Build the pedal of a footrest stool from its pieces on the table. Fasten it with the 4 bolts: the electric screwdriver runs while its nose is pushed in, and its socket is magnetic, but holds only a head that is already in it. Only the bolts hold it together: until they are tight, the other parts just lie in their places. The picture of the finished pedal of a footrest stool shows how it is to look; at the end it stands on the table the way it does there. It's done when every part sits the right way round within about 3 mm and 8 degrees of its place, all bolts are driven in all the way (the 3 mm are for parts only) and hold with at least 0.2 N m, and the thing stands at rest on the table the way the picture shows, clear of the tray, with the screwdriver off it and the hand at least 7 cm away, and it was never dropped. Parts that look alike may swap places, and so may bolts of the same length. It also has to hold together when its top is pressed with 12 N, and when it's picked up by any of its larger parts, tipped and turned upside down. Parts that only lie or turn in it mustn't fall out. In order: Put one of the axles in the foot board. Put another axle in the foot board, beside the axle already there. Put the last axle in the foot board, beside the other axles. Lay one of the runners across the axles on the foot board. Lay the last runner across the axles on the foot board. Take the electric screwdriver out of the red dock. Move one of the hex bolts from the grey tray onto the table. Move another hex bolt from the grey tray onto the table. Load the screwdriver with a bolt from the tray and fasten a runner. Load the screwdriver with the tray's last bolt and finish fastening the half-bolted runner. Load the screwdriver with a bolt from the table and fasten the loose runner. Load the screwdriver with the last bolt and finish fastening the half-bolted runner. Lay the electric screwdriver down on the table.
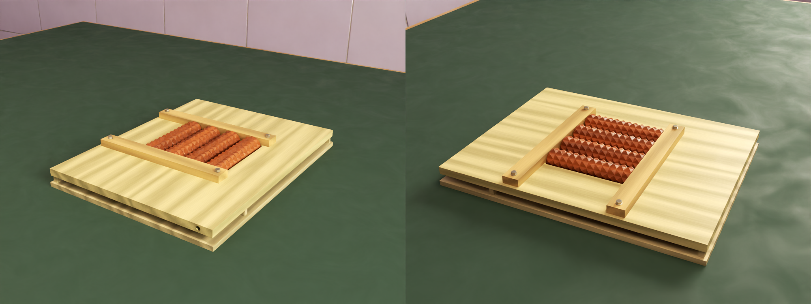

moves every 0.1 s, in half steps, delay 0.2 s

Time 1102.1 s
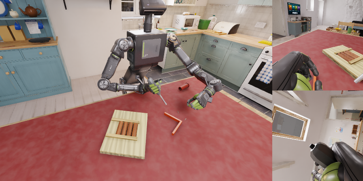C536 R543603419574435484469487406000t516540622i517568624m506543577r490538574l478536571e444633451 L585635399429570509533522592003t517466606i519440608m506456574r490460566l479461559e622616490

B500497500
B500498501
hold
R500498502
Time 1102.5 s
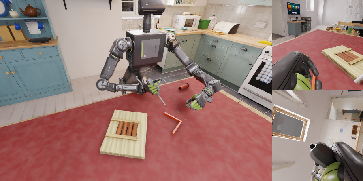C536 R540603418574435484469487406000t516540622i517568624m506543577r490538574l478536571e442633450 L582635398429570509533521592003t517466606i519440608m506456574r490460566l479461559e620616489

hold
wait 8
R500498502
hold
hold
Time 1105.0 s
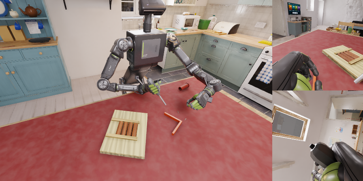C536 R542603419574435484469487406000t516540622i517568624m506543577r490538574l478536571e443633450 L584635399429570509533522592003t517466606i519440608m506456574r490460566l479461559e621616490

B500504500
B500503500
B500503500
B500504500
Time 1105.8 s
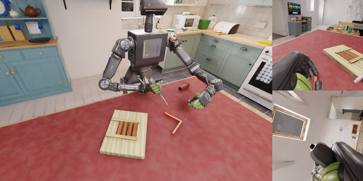C536 R545604420574435484469487406000t516540622i517568624m506543577r490538574l478536571e446633452 L587635400429570509533521592003t517466606i519440608m506456574r490460566l479461559e624616491

B500505500
B500505500
B500505500
B500505500
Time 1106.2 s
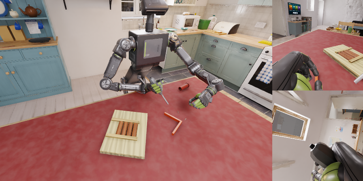C536 R546604421574435484469487406000t516540622i517568624m506543577r490538574l478536571e448633452 L589635401429570509533521592003t517466606i519440608m506456574r490460566l479461559e626616492

B500505500
B500505500
B500505500
B500505500
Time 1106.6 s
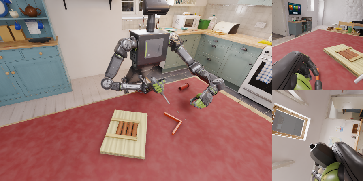C536 R548604422574435484469487406000t516540622i517568624m506543577r490538574l478536571e450633453 L591635402429570509533522592003t517466606i519440608m506456574r490460566l479461559e628616493

B500506500
B500506500
B500505500
B500505500
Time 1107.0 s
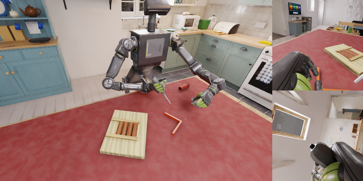C536 R550604423574435484469487406000t516540622i517568624m506543577r490538574l478536571e452633454 L593635403429570509533521592003t517466606i519440608m506456574r490460566l479461559e630616494

B501505500
B501505500
B501505500
B500505500
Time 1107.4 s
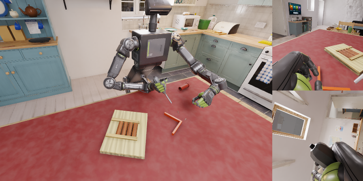C536 R553603424574435484469487406000t516540622i517568624m506543577r490538574l478536571e454633455 L595634404429570509533522592003t517466606i519440608m506456574r490460566l479461559e632616495

B500505500
B500499500
hold
hold
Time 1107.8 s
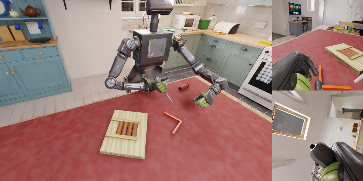C536 R555604425574435484469487406000t516540622i517568624m506543577r490538574l478536571e456633456 L597635404429570509533521592003t517466606i519440608m506456574r490460566l479461559e634616496

hold
hold
hold
hold
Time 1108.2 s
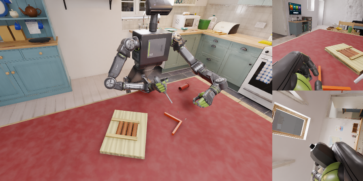C536 R554604424574435484469487406000t516540622i517568624m506543577r490538574l478536571e455633456 L596635404429570509533521592003t517466606i519440608m506456574r490460566l479461559e633616496

hold
hold
hold
hold
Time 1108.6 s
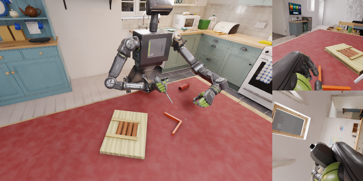C536 R554603425574435484469487406000t516540622i517568624m506543577r490538574l478536571e455633456 L596635404429570509533522592003t517466606i519440608m506456574r490460566l479461559e633616496

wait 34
R502496502
R505496505 B500498500
R507496505 B500496500
R509496506 B500494500
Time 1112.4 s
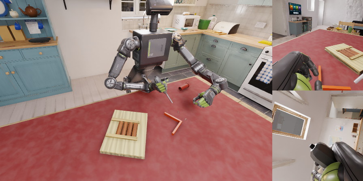C536 R554603425574435484469487406000t516540622i517568624m506543577r490538574l478536571e455633456 L596635404429570509533522592003t517466606i519440608m506456574r490460566l479461559e633616496

R511496508 B500493500
R515496509 B500491500
R520498512 B500489500
R522498513 B500488500
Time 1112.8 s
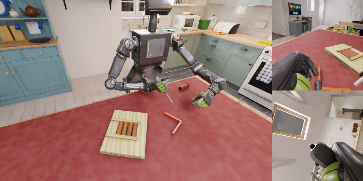C536 R554603425574435484469487406000t516540622i517568624m506543577r490538574l478536571e455634455 L594635403429570509533522592003t517466606i519440608m506456574r490460566l479461559e631616495

R522496513 B500487500
R524496513 B500486500
R527496516 B500485500
R527498516 B500485500
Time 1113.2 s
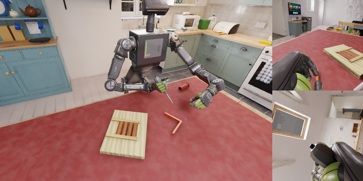C536 R554603425574435484469487406000t516540622i517568624m506543577r490538574l478536571e455637454 L590635401429570509533522592003t517466606i519440608m506456574r490460566l479461559e627616492

R527498516 B500484500
R529496516 B499484500
R527496516 B499484500
R527496516e529506500 B500485499
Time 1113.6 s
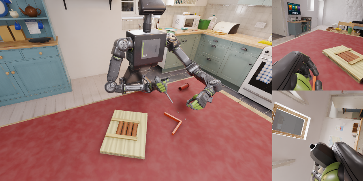C536 R555604425574435484469487406000t516540622i517568624m506543577r490538574l478536571e455640453 L583635398429570509533522592003t517466606i519440608m506456574r490460566l479461559e620616489

R526496513 B500485499
R526496513 B500485500
R524496513 B500486500
R522496513 B500488500
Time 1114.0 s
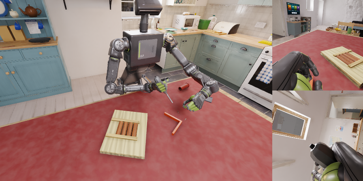C536 R554603425574435484469487406000t516540622i517568624m506543577r490538574l478536571e455641451 L576635395429570509533522592003t517466606i519440608m506456574r490460566l479461559e614616486

R520498512 B500489500
R518496512 B500491500
R515496509 B500492500
R511496506 B500494500
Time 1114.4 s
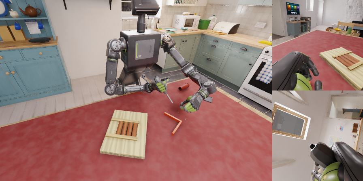C536 R554604425574435484469487406000t516540622i517568624m506543577r490538574l478536571e456643450 L572635393429570509533522592003t517466606i519440608m506456574r490460566l479461559e609616484

R507498505 B500495500
hold
R502496502
hold
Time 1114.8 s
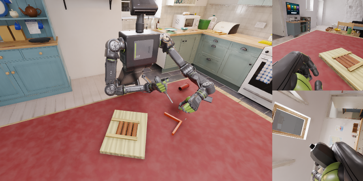C536 R554604425574435484469487406000t516540622i517568624m506543577r490538574l478536571e456644449 L569635391429570509533522592003t517466606i519440608m506456574r490460566l479461559e607616483

hold
hold
R498496502
hold
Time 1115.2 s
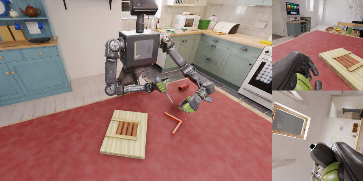C536 R555603425574435484469487406000t516540622i517568624m506543577r490538574l478536571e456644449 L569635392429570509533522592003t517466606i519440608m506456574r490460566l479461559e606616483

hold
hold
hold
hold
R498498502500500500500
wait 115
L500498502
R494498509495494503500 L507500505499504494500
R488500518489488506500 L514502511499510485500
